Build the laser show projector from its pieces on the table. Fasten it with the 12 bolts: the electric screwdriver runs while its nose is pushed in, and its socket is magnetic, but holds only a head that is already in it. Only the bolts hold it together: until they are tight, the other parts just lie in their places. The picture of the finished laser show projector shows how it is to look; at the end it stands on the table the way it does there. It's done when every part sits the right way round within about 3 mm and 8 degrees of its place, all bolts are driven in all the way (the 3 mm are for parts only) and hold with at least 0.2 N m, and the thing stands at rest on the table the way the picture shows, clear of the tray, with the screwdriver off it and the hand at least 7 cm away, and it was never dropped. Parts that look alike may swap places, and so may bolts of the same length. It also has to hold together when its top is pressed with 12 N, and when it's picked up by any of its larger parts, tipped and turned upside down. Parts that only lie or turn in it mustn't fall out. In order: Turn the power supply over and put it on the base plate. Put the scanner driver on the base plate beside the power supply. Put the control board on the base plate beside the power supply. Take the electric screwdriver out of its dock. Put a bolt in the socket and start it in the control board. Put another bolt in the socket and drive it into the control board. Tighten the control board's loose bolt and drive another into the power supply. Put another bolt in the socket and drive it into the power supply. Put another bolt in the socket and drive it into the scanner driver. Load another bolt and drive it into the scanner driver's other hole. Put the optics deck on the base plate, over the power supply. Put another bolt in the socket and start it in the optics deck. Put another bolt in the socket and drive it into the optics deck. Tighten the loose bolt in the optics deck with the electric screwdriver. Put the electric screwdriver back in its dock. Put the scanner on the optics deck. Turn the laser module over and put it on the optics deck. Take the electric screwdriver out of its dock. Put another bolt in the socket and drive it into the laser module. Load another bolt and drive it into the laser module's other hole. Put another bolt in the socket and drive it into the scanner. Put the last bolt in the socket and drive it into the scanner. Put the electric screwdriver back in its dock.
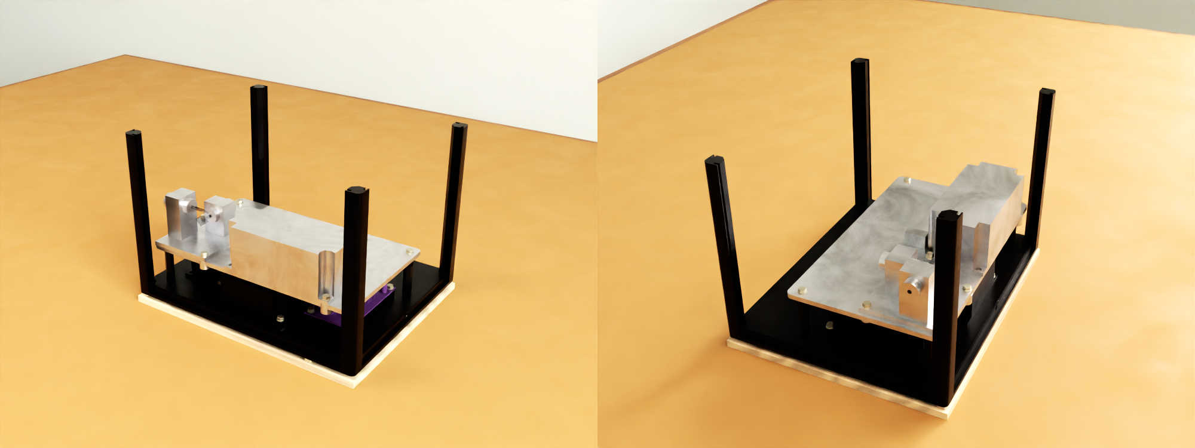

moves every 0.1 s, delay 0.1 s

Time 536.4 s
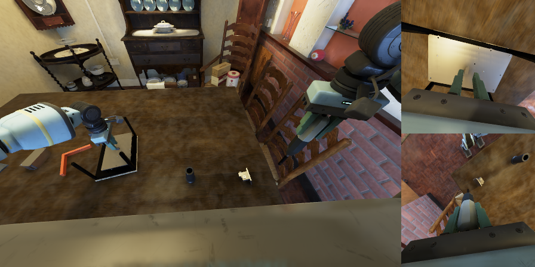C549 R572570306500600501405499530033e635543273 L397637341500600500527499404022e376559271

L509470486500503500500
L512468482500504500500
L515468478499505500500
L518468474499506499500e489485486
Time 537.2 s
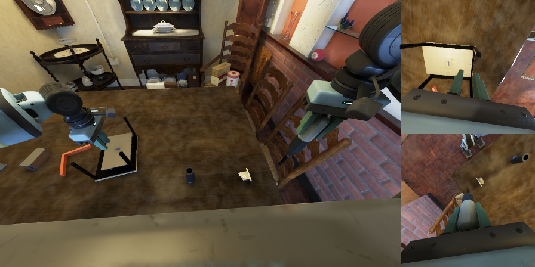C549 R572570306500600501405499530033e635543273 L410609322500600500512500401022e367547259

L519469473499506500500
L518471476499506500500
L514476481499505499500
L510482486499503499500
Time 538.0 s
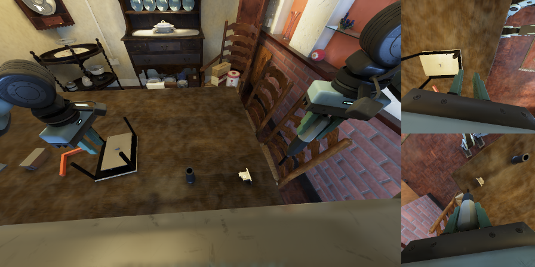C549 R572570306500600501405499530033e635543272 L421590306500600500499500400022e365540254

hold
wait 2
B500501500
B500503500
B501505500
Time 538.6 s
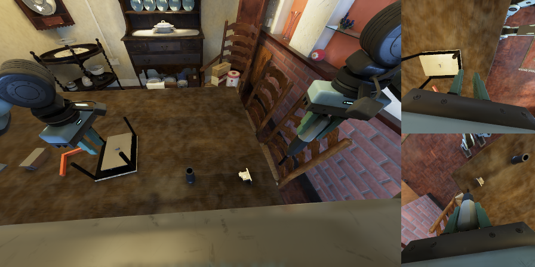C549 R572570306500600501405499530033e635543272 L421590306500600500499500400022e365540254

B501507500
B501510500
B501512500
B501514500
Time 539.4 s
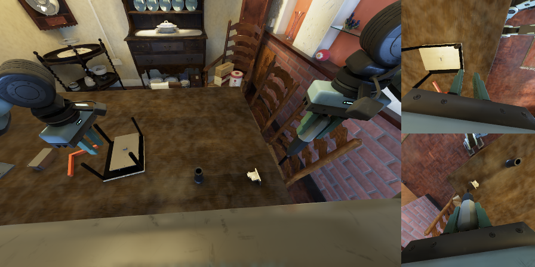C549 R572570306500600501405499530033e636543273 L421590306500600500499500400022e366540254

B502523500
B502525500
B503527500
B503529500
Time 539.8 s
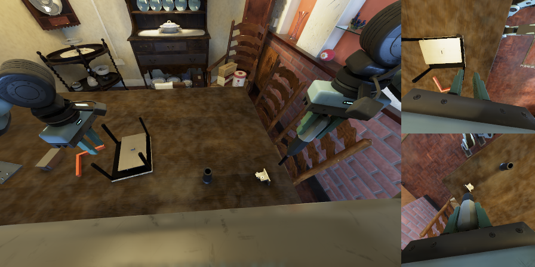C549 R572570306500600501405499530033e637543272 L421590306500600500499500400022e366540254

B503530500
B503531500
B503533501
B503534501
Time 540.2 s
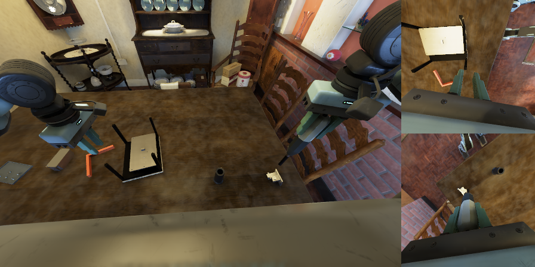C549 R572570306500600501405499530033e637543272 L421590306500600500499500400022e366540254

B503535500
B503536500
B503537500
B504538500
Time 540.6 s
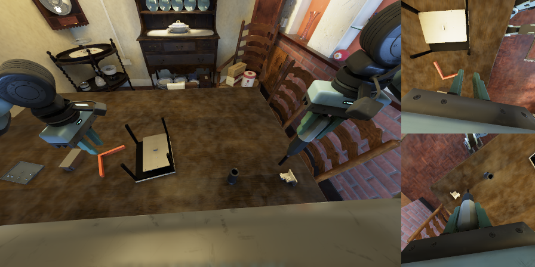C549 R572570306500600501405499530033e637543272 L421590306500600500499500400022e367540254

B504539500
B504540500
B504540500
B504540500
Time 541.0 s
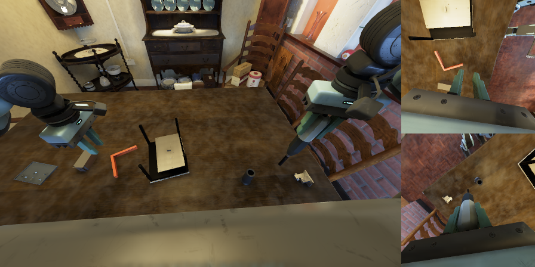C549 R572570306500600501405499530033e638543272 L421590306500600500499500400022e367540254

B504540500
B504540500
B503540500
B503540501
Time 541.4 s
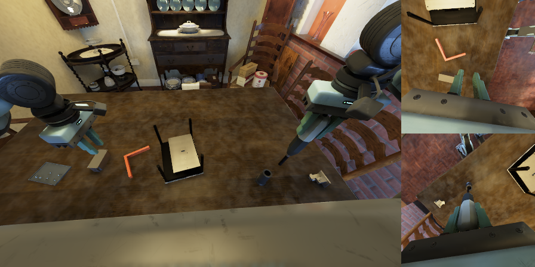C549 R572570306500600501405499530033e638543272 L421590306500600500499500400022e367540254

B504540501
B504540500
B504540500
B504539500
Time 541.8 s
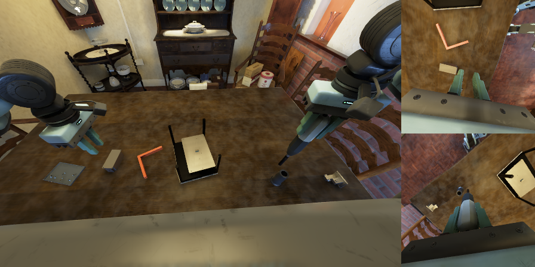C549 R572570306500600501405499530033e638543272 L421590306500600500499500400022e367540254

B504538500
B503538500
B503537500
B503536500
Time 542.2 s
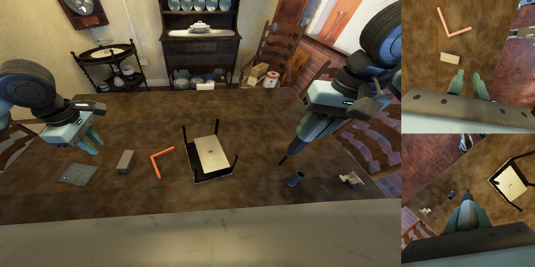C549 R572570306500600501405499530033e637543272 L421590306500600500499500400022e367540254

B503534500
B503533500
B503532500
B503531500
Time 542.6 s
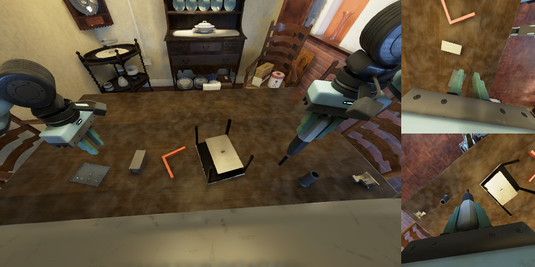C549 R572570306500600501405499530033e637543272 L421590306500600500499500400022e366540254

B503530500
B503528500
B503526501
B502524501
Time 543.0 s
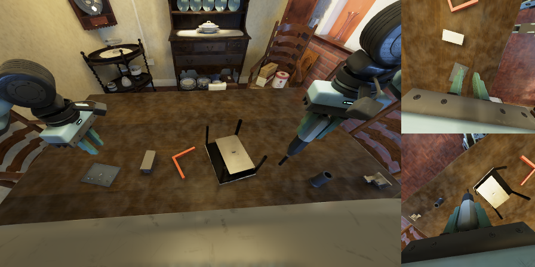C549 R573570306500600501405500530033e637543272 L421590306500600500499500400022e366540254

B502523500
B502521500
B502519500
B501517500
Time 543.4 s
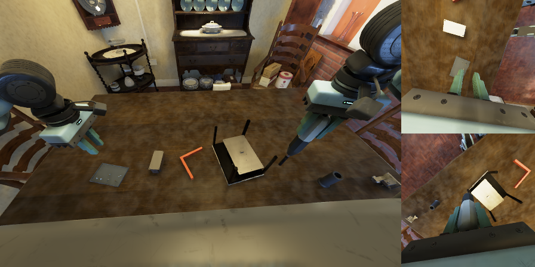C549 R572570306500600501405499530033e637543272 L421590306500600500499500400022e366540254

B501515500
B501512500
B501510500
B501509500
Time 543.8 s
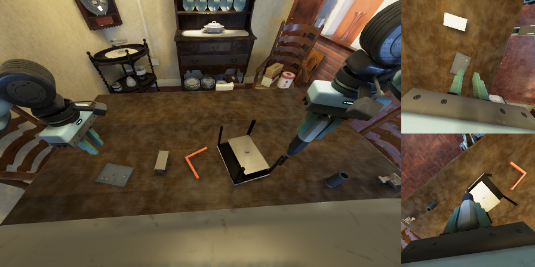C549 R572570306500600501405499530033e636543273 L421590306500600500499500400022e365540254

B501507500
B501504500
hold
hold
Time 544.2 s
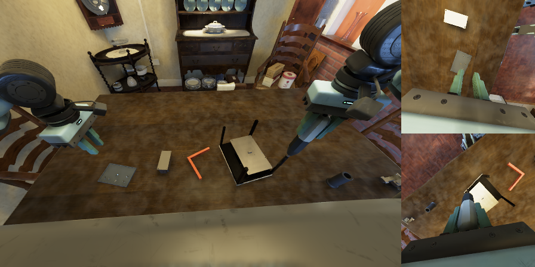C549 R573570306500600501405500530033e636543272 L421590306500600500499500400022e365540254

hold
hold
hold
hold
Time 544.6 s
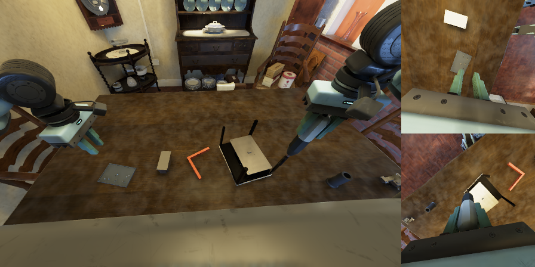C549 R572570306500600501405499530033e635543272 L421590306500600500499500400022e365540254

hold
hold
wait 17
L500500500500500500503
L499503500500499500500
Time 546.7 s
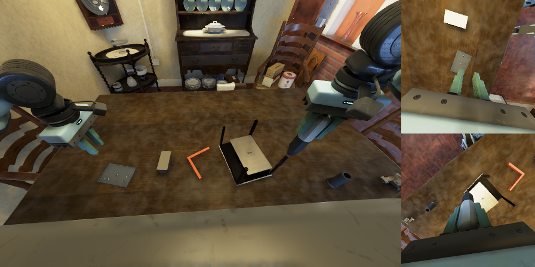C549 R572570306500600501405499530033e635543272 L421590306500600500499500400024e365540254

L497507500500497500492
L494515501500495500500
L491523503500492500496
L489532504500489500500
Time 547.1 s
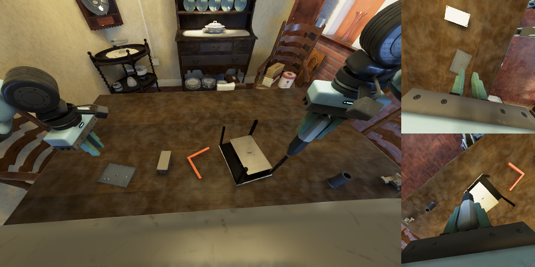C549 R572570306500600501405499530033e635543272 L419595307500600500505500400015e364541253

L487537503500486500497
L485541502500485500500
L483545503500485500500
L483545504501485500500e499511496
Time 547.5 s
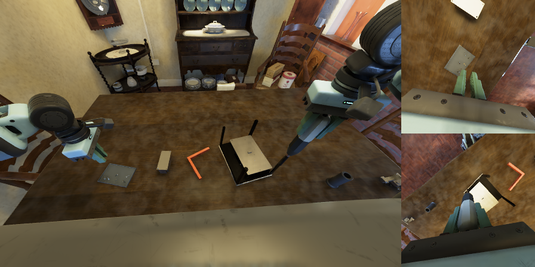C549 R572570306500600501405499530033e635543272 L413612308500600499525499403012e363547251

L483545504501484500497
L484543504500484500505
L483545504500484500500
L484543504501485500500
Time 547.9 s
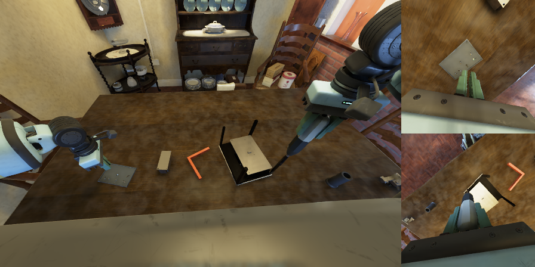C549 R572570306500600501405499530033e635543273 L406632310501600499548499412007e363553251

L485540504501486500500
L488534503500489500500e504509506
L490528502500492500500
L493518503501494501500
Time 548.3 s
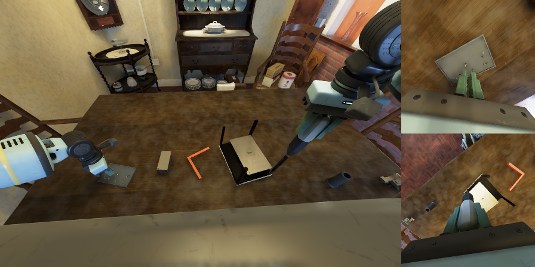C549 R572570306500600501405499530033e635543272 L400648312501600499564499423007e365559252

L496512501
L498505501500499500500
hold
hold
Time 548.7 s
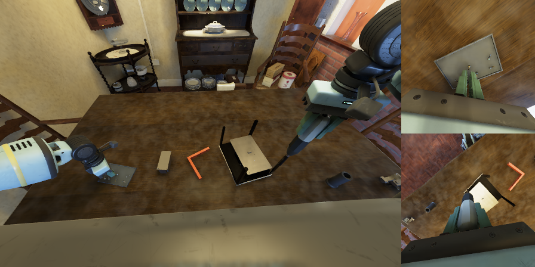C549 R572570306500600501405499530033e635543273 L399653312500600499567499426007e366561254

hold
L500500500
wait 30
L500502499
L500504499
L499507499500499500500
L499509500
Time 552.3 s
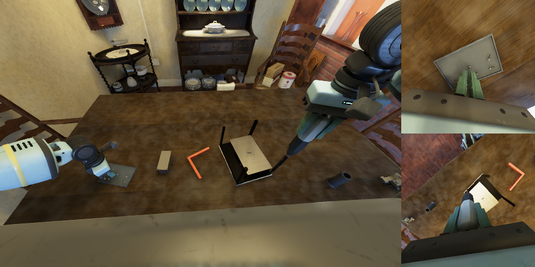C549 R572570306500600501405499530033e635543273 L399654312500600499567499426007e366561254

L499511501
L500511501
L500508500
L500506499
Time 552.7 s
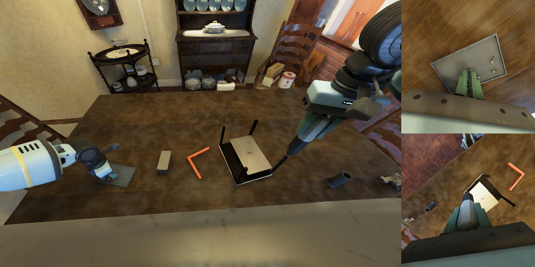C549 R572570306500600501405499530033e635543272 L399658313500600499568499426007e367563255

hold
L500502500
L500501500500500500493
hold
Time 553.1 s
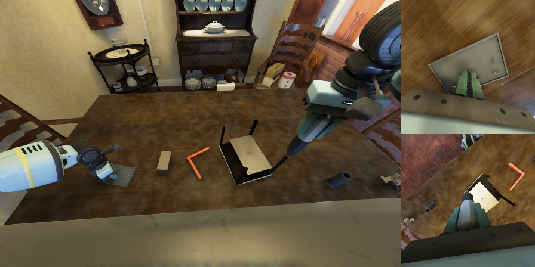C549 R572570306500600501405499530033e635543273 L398659312500600500568499426007e367564255

hold
hold
hold
hold
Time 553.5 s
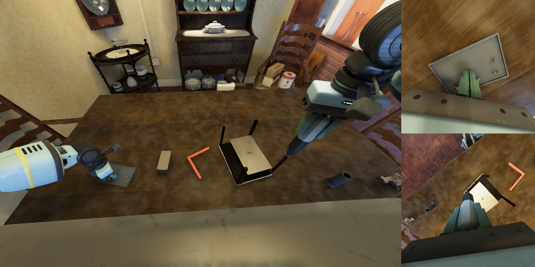C549 R572570306500600501405499530033e635543273 L398659312500600500568499426002e367564255

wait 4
L500500499
L500496500
L500490500
L500483500
L500484499
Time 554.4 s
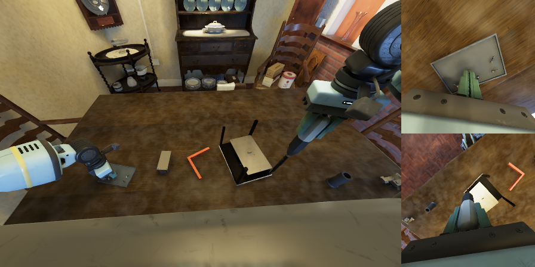C549 R572570306500600501405499530033e635543272 L399656312500600500568499426002e367563254

L500488499
L500494499
L500498500
hold
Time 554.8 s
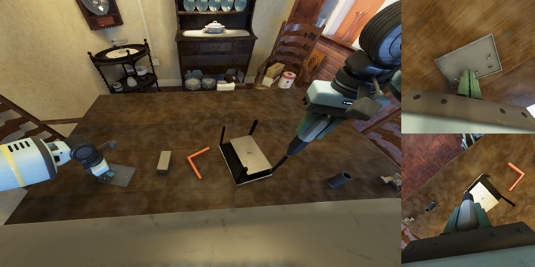C549 R572570306500600501405499530033e635543272 L399652312500600499568499426002e365561253

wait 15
R499499500 L501499500
R497500501500500501500 L504498501500501499500
R494501502500499502500e499497501 L509496502501502497500
R489502503500498503500 L516493502501504495500
R483503504500497505500e496497506 L523490502501506493500
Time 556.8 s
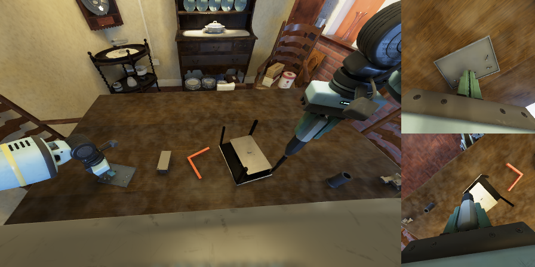C549 R571571306498600501405498530033e635543273 L401651313502600500566498425002e365561253

R478506505500496506500 L532487502501508490500e501496504
R475507506500495508500 L538484502502510488500
R470510507500495509500 L543482504503511487500
R466513508500495510500 L547484503503512485500
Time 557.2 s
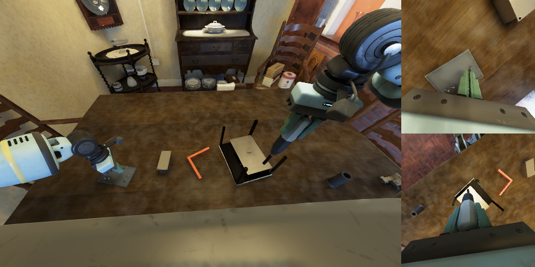C549 R562574309489599500404489524033e633543276 L414646314516599501556492418002e366560254

R464513508501494511500 L548486504504512485500
R464512508501494511500 L550490504505512485500e506505511
R462512508501494511500 L550495503506512485500
R461513509501494511500 L550499502507512485500
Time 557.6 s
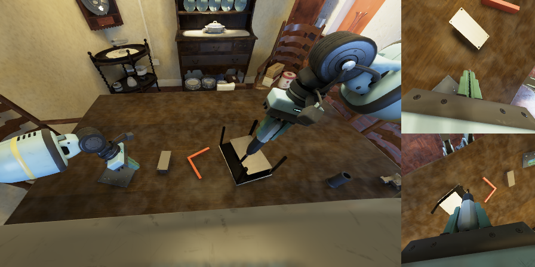C549 R547580312474597499405475516033e628548282 L435640315537593502538487409002e368561258

R463513509502495510500 L551504503508511485500
R465514509502495510500 L551508504508510485500e516519515
R464515509502495511500 L548510503507509486500
R464516508502495511500 L542510502507508488500
